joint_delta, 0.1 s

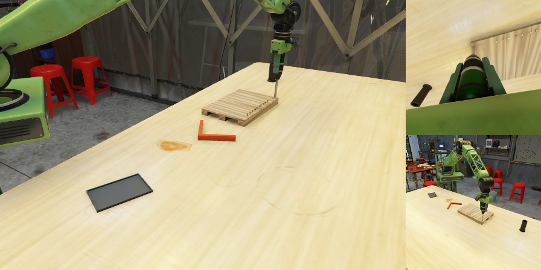R joints -5 62 61 0 57 -113, 1095 98 144, -1 0 -100, -88 -47 1, 37. Torso joints 688. Base. Camera 241 -951 506, 38 81 -45, 90 -43 0

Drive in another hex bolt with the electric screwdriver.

R502478508501511498463 B500500500
